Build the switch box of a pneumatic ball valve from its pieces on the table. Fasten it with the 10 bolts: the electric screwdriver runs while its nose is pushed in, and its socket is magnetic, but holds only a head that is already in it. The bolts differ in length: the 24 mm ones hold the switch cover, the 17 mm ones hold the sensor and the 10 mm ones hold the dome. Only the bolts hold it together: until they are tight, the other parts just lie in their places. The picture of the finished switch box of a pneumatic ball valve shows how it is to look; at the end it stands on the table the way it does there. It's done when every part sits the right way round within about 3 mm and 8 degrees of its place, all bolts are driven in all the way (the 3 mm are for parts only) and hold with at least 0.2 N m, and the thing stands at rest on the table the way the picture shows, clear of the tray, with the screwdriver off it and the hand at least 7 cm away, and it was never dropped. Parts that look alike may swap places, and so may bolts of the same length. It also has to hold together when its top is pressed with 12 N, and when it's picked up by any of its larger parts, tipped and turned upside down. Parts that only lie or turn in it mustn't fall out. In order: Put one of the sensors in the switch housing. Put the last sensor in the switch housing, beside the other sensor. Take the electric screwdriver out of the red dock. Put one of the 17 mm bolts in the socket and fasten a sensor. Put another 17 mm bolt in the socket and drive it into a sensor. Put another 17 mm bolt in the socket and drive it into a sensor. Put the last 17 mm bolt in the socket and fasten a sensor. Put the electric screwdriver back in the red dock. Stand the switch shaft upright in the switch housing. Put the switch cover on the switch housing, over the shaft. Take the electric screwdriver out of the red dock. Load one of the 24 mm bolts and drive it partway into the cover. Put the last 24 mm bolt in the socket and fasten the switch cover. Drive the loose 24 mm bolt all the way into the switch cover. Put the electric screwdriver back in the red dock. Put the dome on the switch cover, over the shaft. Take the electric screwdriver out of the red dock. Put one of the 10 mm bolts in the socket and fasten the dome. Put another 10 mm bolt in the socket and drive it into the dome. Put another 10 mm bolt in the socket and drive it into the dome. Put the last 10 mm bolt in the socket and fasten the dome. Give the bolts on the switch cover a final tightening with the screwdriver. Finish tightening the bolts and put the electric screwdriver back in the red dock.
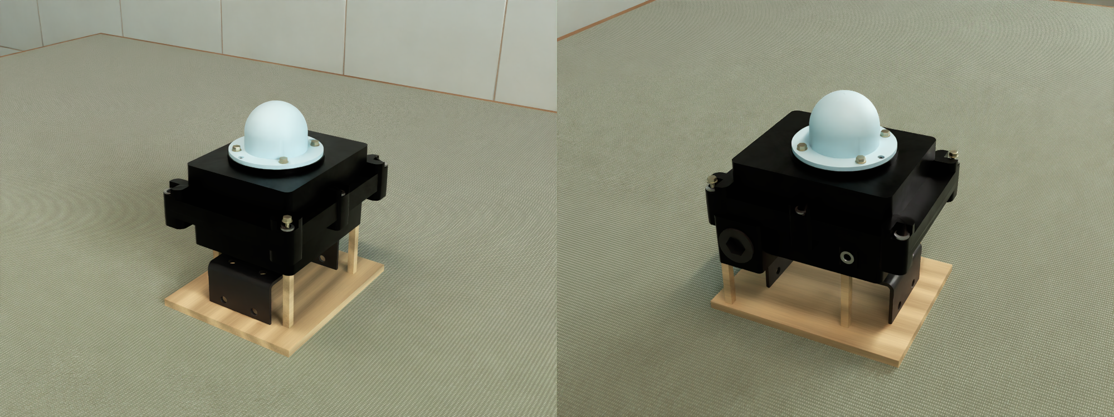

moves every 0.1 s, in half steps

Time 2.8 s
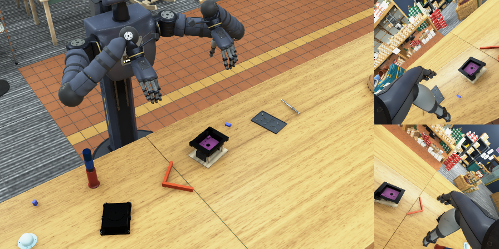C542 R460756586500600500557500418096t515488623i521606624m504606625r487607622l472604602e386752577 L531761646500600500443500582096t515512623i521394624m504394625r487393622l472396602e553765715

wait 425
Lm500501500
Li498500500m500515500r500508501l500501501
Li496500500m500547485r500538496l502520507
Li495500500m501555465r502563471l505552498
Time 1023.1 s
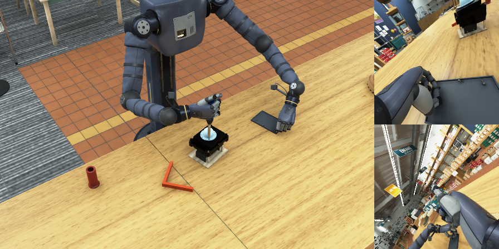C542 R528771597568489572571489431000t567594579i521539577m505531568r489530567l472541575e432809637 L602852632477597493528514595000t518462604i519445606m506456569r490460562l479461556e593792728

Lt499499501m500500497r500499498l500499498
Li500501500
Lr500499498
Lt500500501m500500499r499499499l500499499
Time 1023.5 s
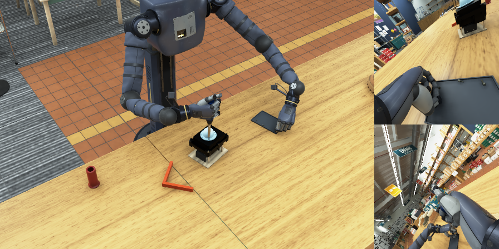C542 R528771597568489572571489431000t567594579i521539577m505531568r489530567l472541575e432809637 L602852632477597493528514595000t518460604i519446606m507456567r490459560l479460554e593792728

Lt500500501i500501500r499499499
hold
hold
Lt500499501
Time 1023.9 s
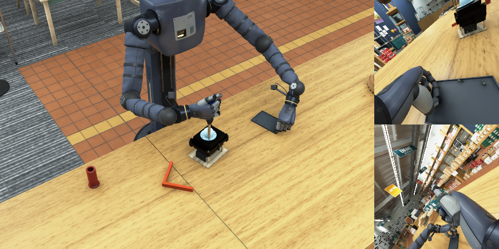C542 R528771597568489572571489431000t567594579i521539577m505531568r489530567l472541575e432809637 L602852632476597493528514595000t518460604i519446607m507456566r490459559l478459554e593792728

hold
hold
Li500502499
hold
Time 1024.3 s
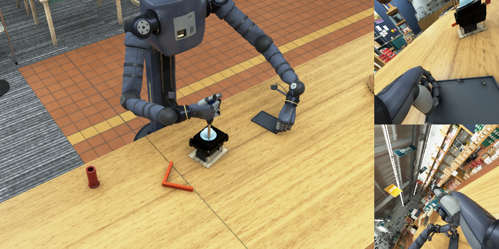C542 R528771597568489572571489431000t567594579i521539577m505531568r489530567l472541575e432809637 L602852632476597493528514595000t518460605i519446607m507456566r490459559l478459554e593792728

hold
L498504501
hold
hold
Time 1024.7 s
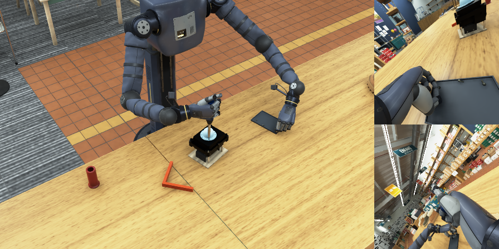C542 R528771597568489572571489431000t567594579i521539577m505531568r489530567l472541575e432809637 L602852632476597493528514595000t518460605i519446607m507456566r490459559l478459554e593792728

hold
hold
hold
hold
hold
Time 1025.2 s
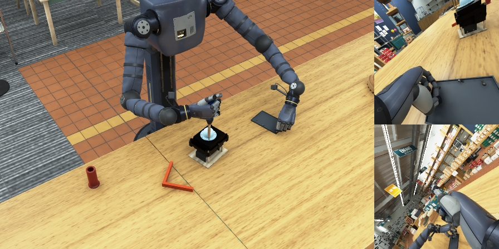C542 R528771597568489572571489431000t567594579i521539577m505531568r489530567l472541575e432809637 L602852632476597493528514595000t518460605i519446607m507456566r490459559l478459554e593792728

L498502501
L498496501
L498488501t500499500
L498482501
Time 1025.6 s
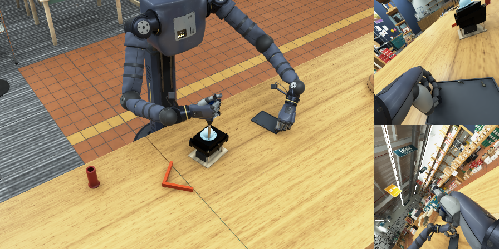C542 R528771597568489572571489431000t567594579i521539577m505531568r489530567l472541575e432809637 L602850632476597493528514595000t518460605i519447607m507456566r490459559l478459554e594792729

L501480502t500499500
L500498500
hold
Li500502500
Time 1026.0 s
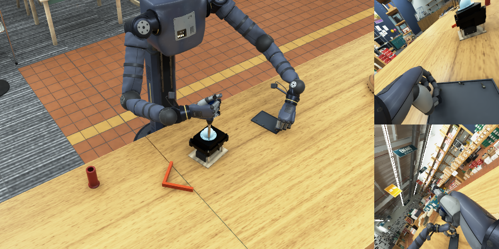C542 R528771597568489572571489431000t567594579i521539577m505531568r489530567l472541575e432809637 L601850632476597493528514595000t518460605i519447607m507456566r490459559l478459554e594792729

L501500502
hold
Lt500498499
hold
hold
Li500502499
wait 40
L498494501500502500500i500501499m500500501
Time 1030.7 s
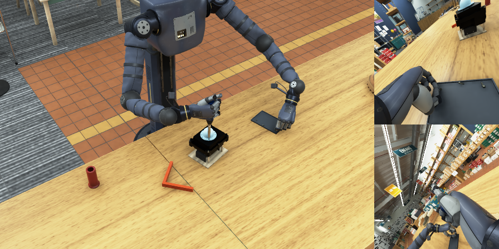C542 R528771597568489572571489431000t567594579i521539577m505531568r489530567l472541575e432809637 L602850632476597493528514595000t518459605i519447607m507456566r490459559l478459554e594792729

L498484501500504500500t500502500i500498500m500500502r500500502l500500502
L498480501500510500500t499505501i499495501r500500504l501502505
L498484501500518500500t500506501i499494501m500500507
L496496500498518501500t500504501r500499503
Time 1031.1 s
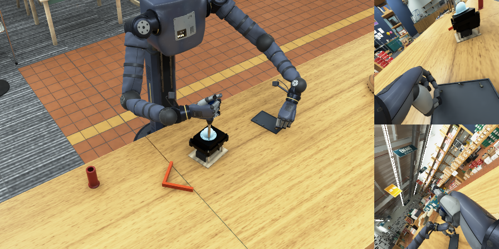C542 R528771597568489572571489431000t567594579i521539577m505531568r489530567l472541575e432809637 L601846632476597495536514592000t517463606i518443608m507456569r490459563l479461558e594790727

L496514502500510500500r500500502l500500502
L499518503500504500500
L499510503l500500501
Lr500501501
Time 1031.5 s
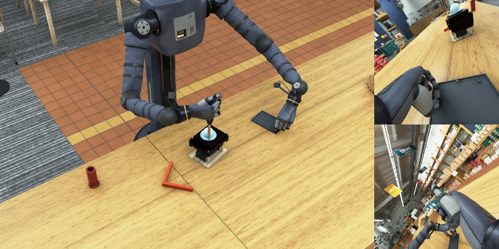C542 R528771597568489572571489431000t567594579i521539577m505531568r489530567l472541575e432809637 L601849632476597496540514590002t518465606i518441608m507456574r490459565l479461560e593790725

hold
Lr500501501
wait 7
L500502500
L502508499500502500500
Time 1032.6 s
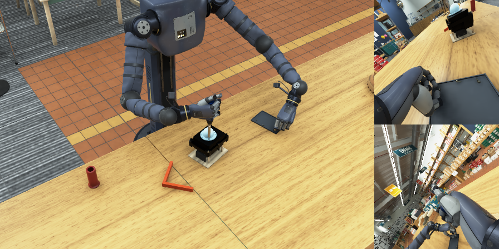C542 R528771597568489572571489431000t567594579i521539577m505531568r489530567l472541575e432809637 L601849632476597496540514591002t518465607i518441608m507456574r490460566l479461560e593790725

L502512499
L500514500
L500512500
hold
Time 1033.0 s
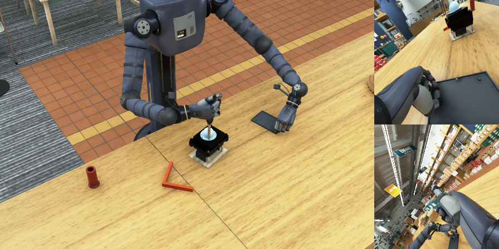C542 R528771597568489572571489431000t567594579i521539577m505531568r489530567l472541575e432809637 L601851632475597496541514590001t518464605i518441608m507456574r490460566l479461560e591791723

hold
Lt499499501i500503499
Lt500500501
Lt500499500i501503498m500500497r500500497l500500497
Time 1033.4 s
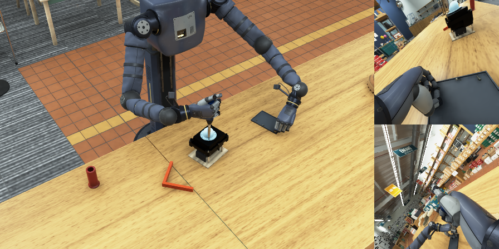C542 R528771597568489572571489431000t567594579i521539577m505531568r489530567l472541575e432809637 L601852632476597496541514590000t518463605i518443608m507456574r490460566l479461560e591791723

Lt500499500i501502499l501500497
Li500502499m500500497r500500497
Li500501500m500500497r500500497l501499498
Lm500500497l500500498
Lt499499501i500501500m500500497r500499498l500500498
